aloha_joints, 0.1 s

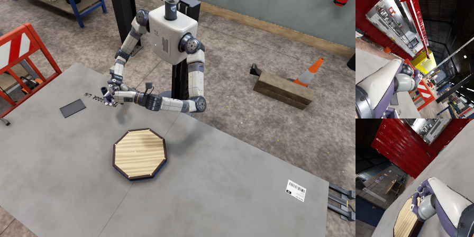R joints 32 20 -49 97 13 -14 113, 603 80 166, 16 99 -1, 99 -16 0, 0, tips 18 41 106, 19 54 107, 6 45 63, -10 43 56, -22 42 51. L joints 45 39 -17 96 112 -44 41, 608 149 413, -10 -99 8, -99 9 -14, 0, tips 36 -63 103, 20 -36 70, 5 -34 70, -9 -31 65, -22 -29 64. Torso joints 626. Base. Camera 856 764 1048, -42 -34 -84, -68 73 5
[0.783, 0.675, -0.305, 1.669, 1.953, -0.768, 0.723, 0.00, 0.036, -0.063, 0.103, 0.020, -0.036, 0.070, 0.005, -0.034, 0.070, -0.009, -0.031, 0.065, -0.022, -0.029, 0.064, 0.556, 0.349, -0.850, 1.687, 0.227, -0.249, 1.974, 0.00, 0.018, 0.041, 0.106, 0.019, 0.054, 0.107, 0.006, 0.045, 0.063, -0.010, 0.043, 0.056, -0.022, 0.042, 0.051, 0.626, 0.000, 0.000, 0.000]

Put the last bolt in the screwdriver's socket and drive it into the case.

[0.787, 0.677, -0.307, 1.669, 1.951, -0.770, 0.725, 0.00, 0.034, -0.066, 0.101, 0.021, -0.044, 0.056, 0.005, -0.047, 0.059, -0.011, -0.042, 0.054, -0.022, -0.040, 0.047, 0.510, 0.270, -0.785, 1.607, 0.223, -0.092, 1.990, 0.00, 0.019, 0.044, 0.104, 0.020, 0.051, 0.105, 0.006, 0.045, 0.063, -0.011, 0.043, 0.056, -0.021, 0.042, 0.051, 0.626, 0.000, 0.000, 0.000]
